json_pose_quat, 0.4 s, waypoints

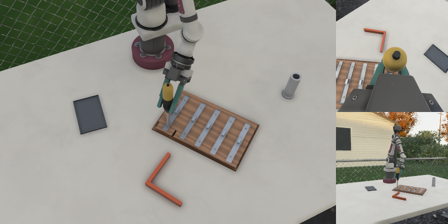R 354 -102 148, 36 -51 -78, -82 -58 0, 33. Camera 942 -367 1071, -51 23 -83, 42 91 0
{"arm": {"position": [0.354, -0.102, 0.148], "rotation": [0.152, 0.839, -0.433, 0.291], "gripper": 0.033}}

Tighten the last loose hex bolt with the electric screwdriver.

{"arm": {"position": [0.354, -0.102, 0.144], "rotation": [0.151, 0.837, -0.438, 0.290], "gripper": 0.000}}
